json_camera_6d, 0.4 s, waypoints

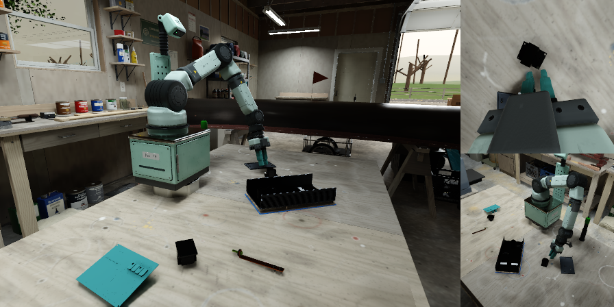R 162 46 1229, 20 98 -2, -82 16 -55, 16. Camera 418, 1 -97 -26
{"arm": {"position": [0.162, 0.046, 1.229], "rotation": [0.538, -0.126, -0.834, -0.819, 0.155, -0.552], "gripper": 0.016}}

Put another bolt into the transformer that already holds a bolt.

{"arm": {"position": [0.168, 0.018, 1.260], "rotation": [0.480, 0.295, -0.826, -0.876, 0.205, -0.436], "gripper": 0.016}}
